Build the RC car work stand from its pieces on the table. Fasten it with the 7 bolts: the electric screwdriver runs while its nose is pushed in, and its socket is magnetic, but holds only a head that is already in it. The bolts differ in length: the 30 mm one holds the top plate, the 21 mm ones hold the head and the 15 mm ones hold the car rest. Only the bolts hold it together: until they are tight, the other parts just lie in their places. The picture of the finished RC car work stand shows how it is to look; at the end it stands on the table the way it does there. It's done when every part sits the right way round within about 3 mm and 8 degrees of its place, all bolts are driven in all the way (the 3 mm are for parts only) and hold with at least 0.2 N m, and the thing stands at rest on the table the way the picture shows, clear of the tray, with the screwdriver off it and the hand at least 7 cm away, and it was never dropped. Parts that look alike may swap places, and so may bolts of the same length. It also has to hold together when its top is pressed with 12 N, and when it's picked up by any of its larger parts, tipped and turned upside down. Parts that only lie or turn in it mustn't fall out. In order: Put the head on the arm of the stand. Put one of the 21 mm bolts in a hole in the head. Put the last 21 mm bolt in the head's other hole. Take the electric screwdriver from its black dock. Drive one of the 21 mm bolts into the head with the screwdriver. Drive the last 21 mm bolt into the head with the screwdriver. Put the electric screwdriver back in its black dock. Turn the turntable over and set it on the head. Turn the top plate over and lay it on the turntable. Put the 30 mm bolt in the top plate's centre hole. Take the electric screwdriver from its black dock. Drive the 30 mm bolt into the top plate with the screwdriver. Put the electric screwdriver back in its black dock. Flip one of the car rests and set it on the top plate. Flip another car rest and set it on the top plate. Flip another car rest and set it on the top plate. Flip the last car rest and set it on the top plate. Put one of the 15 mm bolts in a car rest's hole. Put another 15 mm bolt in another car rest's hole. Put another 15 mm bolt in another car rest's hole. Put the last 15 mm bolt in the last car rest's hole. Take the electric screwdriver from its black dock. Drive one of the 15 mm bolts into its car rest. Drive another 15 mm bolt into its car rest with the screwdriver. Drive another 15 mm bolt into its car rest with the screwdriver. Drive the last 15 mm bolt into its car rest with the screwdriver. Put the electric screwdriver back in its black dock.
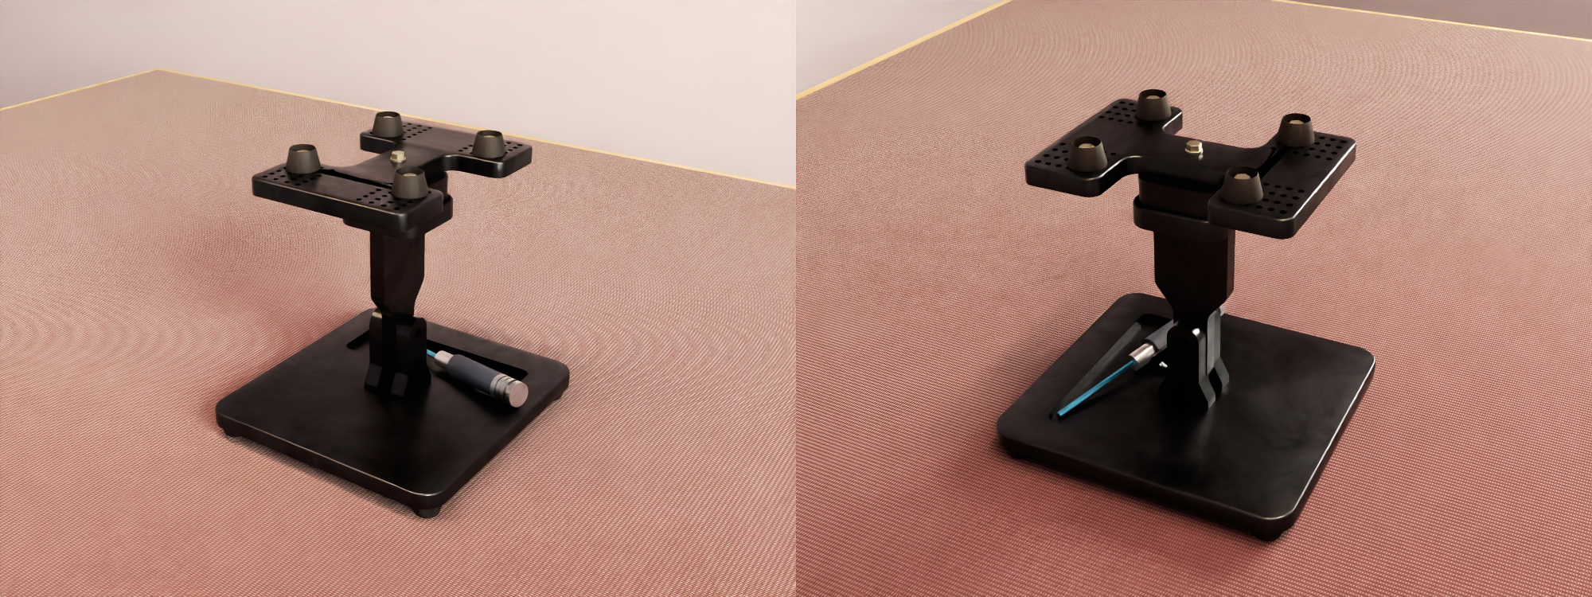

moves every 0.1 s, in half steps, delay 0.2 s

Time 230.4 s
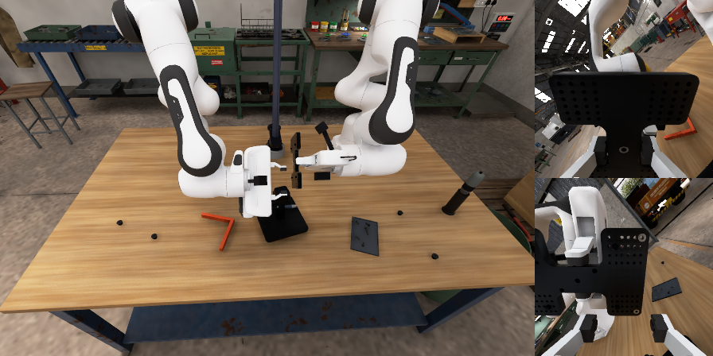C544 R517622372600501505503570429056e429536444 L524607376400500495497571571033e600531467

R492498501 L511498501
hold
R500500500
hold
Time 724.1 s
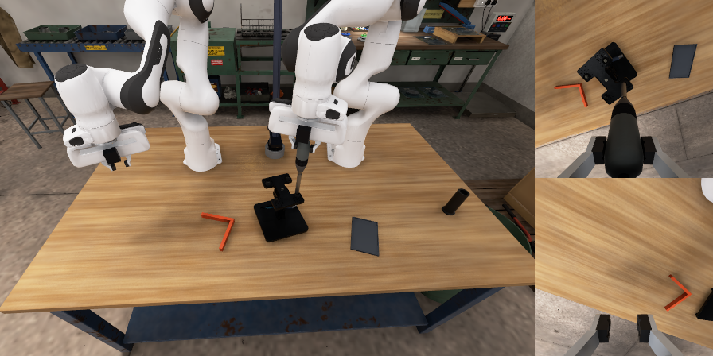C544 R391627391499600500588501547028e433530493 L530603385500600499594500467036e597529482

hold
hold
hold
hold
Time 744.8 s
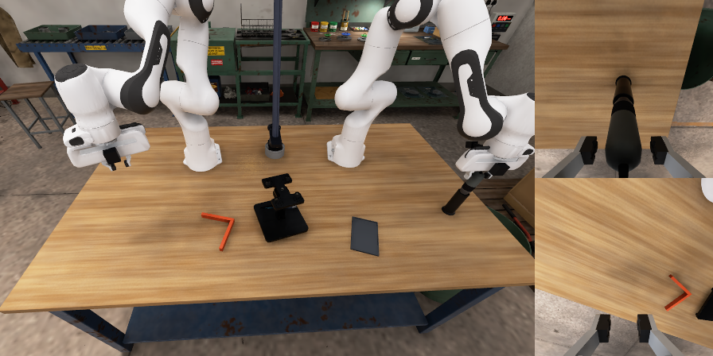C544 R391627391499600500588501547028e433530493 L691646403500600499600500505056e621531473

L500438500
L502440499
L502450499
L500464500
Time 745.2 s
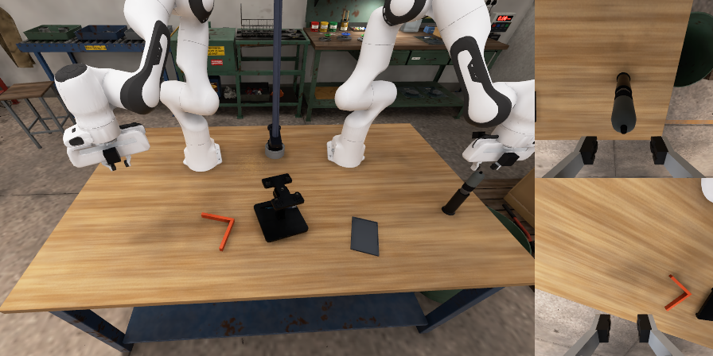C544 R391627391499600500588501547028e433530493 L691635403501600499600499506056e619530481

L500474500
L500488500
hold
hold
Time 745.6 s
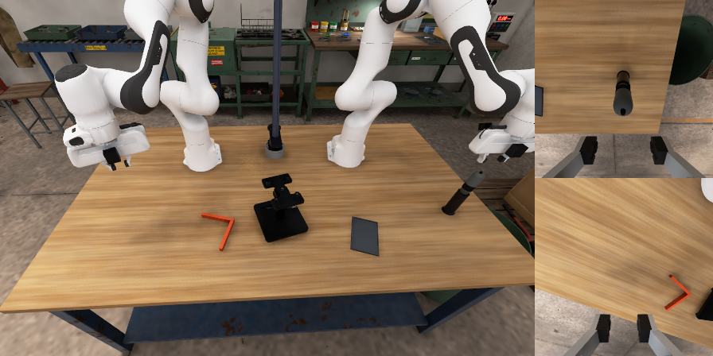C544 R391627391499600500588501547028e433530493 L692627403500600499600500506056e618529486

hold
hold
hold
hold
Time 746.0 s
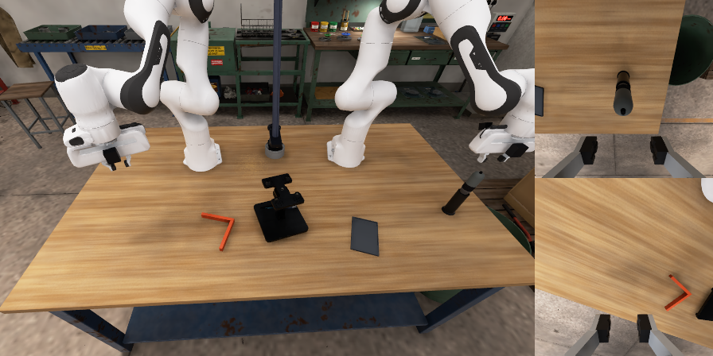C544 R391627391499600500588501547028e433530493 L691628403500600499600500506056e618529486

hold
hold
hold
hold
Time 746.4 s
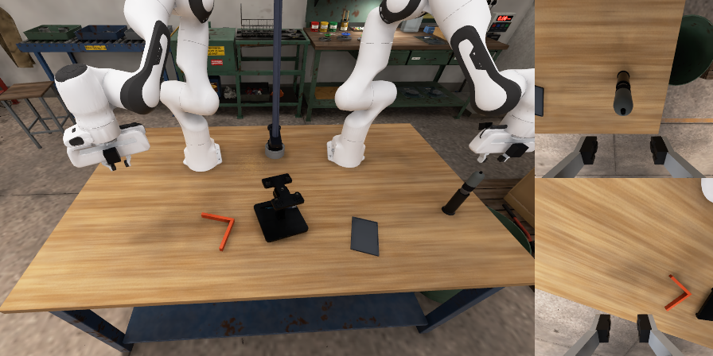C544 R391627391499600500588501547028e433530493 L691628403500600499600500505056e618529486

done
